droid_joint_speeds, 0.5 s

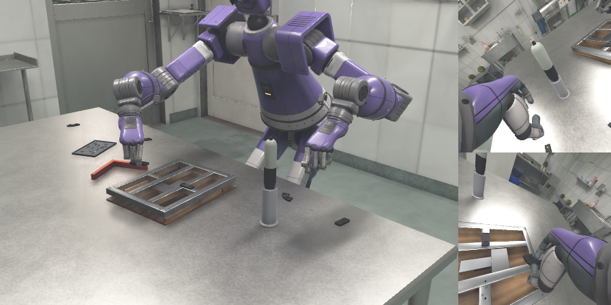R joints 91 7 -47 61 56 -69 -18, 647 35 107, -1 0 -100, 60 80 0, 5, tips 17 32 107, 18 59 109, 6 45 63, -10 43 56. L joints 7 61 38 110 67 -73 1, 421 480 143, 0 -1 -100, -100 0 0, 16, tips 17 -25 106, 17 -69 107, 7 -43 74, -10 -40 66. Torso joints 384. Base. Camera 1406 1122 636, -67 -65 -35, -69 72 -1

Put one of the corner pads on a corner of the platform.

[0.00, 0.00, 0.00, -0.01, 0.00, 0.00, 0.00, 1.00, 0.000, 0.000, 0.000, 0.000, 0.000, 0.000, 0.000, 0.000, 0.000, 0.000, 0.000, 0.000, 0.00, 0.00, 0.00, 0.00, 0.00, 0.00, 0.00, 0.83, 0.000, 0.000, 0.000, 0.000, 0.000, 0.000, 0.000, 0.000, 0.000, 0.000, 0.000, 0.000, 0.000, 0.041, 0.158, 0.000]
